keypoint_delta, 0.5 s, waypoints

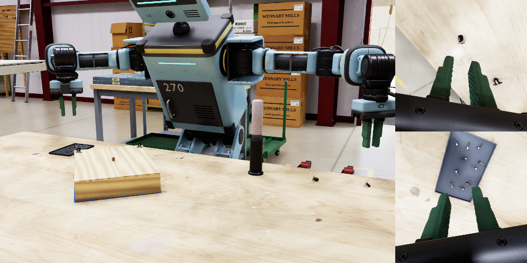R -487 261 1475, 0 100 0, 99 0 17, 29. L 477 279 1063, 0 100 0, -96 0 -29, 21. Base. Camera 1168, 0 22 97, 100 1 0

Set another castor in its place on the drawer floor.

R500500500500500501500500500 L500528500500500500500500500 B500500500
